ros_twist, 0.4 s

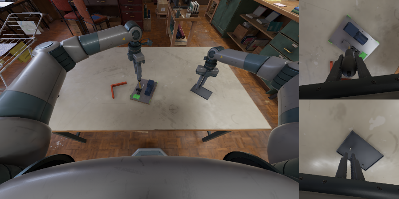R 630 -387 42, -19 6 -98, -22 -98 -2, 11. L 649 71 167, -1 0 -100, -88 -48 0, 34. Base. Head -1 56. Camera 126 -2 641, 55 0 -84, -1 -100 0

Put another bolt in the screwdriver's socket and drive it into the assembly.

right_twist: {linear: {x: 0.000, y: -0.001, z: -0.023}, angular: {x: -0.01, y: 0.01, z: -0.09}}
right_gripper: {position: 0.011}
left_twist: {linear: {x: 0.000, y: 0.000, z: 0.000}, angular: {x: 0.00, y: 0.00, z: 0.00}}
left_gripper: {position: 0.024}
cmd_vel: {linear: {x: 0.000, y: 0.000}, angular: {z: 0.000}}
head: {pan: 0.00, tilt: 0.00}
